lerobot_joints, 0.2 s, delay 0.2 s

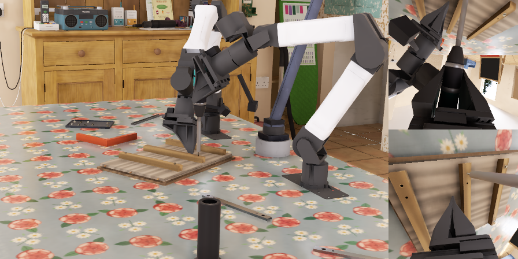R joints 51 1 131 23 93 103, 258 2 32, 30 30 -91, 72 55 42, 0. L joints 49 -31 129 25 89 0, 265 60 186, 53 -64 -55, 76 65 -2, 34. Camera 938 1542 473, -40 -89 -22, -92 40 2
{"right_j1.pos": 51.3, "right_j2.pos": 0.8, "right_j3.pos": 130.9, "right_j4.pos": 23.3, "right_j5.pos": 92.9, "right_j6.pos": 102.6, "right_grip.pos": 0, "left_j1.pos": 48.8, "left_j2.pos": -30.8, "left_j3.pos": 128.9, "left_j4.pos": 25.2, "left_j5.pos": 88.8, "left_j6.pos": 0.3, "left_grip.pos": 46}

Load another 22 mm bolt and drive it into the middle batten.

{"right_j1.pos": 51.3, "right_j2.pos": 0.7, "right_j3.pos": 131.5, "right_j4.pos": 22.9, "right_j5.pos": 93.0, "right_j6.pos": 102.6, "right_grip.pos": 0, "left_j1.pos": 48.8, "left_j2.pos": -31.0, "left_j3.pos": 130.5, "left_j4.pos": 23.7, "left_j5.pos": 88.7, "left_j6.pos": 0.2, "left_grip.pos": 32}
